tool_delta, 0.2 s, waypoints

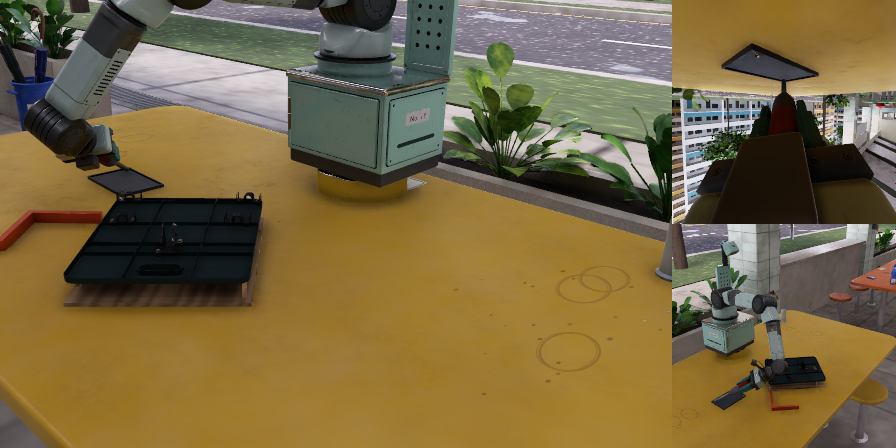R -449 400 1265, 2 49 87, -98 18 -8, 35. Camera 479, 1 39 92, 100 -2 0

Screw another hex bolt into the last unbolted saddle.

R499500502500500500490
